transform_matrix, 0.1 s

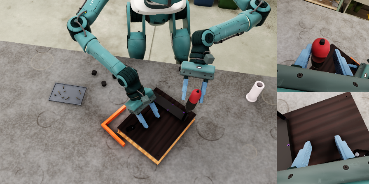R 649 -135 826, 48 39 -78, 63 -77 0, 56. L 668 -1 1001, 80 -24 -54, -26 -96 5, 50. Base. Camera 1154 -239 1830, -54 6 -84, 10 100 0
right matrix: 0.606 0.634 0.480 0.649 0.497 -0.773 0.394 -0.135 0.621 0.000 -0.784 0.826; gripper: 0.056
left matrix: 0.537 -0.262 0.802 0.668 -0.105 -0.964 -0.244 -0.001 0.837 0.047 -0.545 1.001; gripper: 0.050
base: 0.000 0.000 0.000

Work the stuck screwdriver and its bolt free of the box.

right matrix: 0.621 0.631 0.465 0.650 0.506 -0.776 0.378 -0.138 0.599 0.000 -0.801 0.809
left matrix: 0.539 -0.261 0.801 0.679 -0.105 -0.964 -0.244 -0.004 0.836 0.048 -0.547 0.999
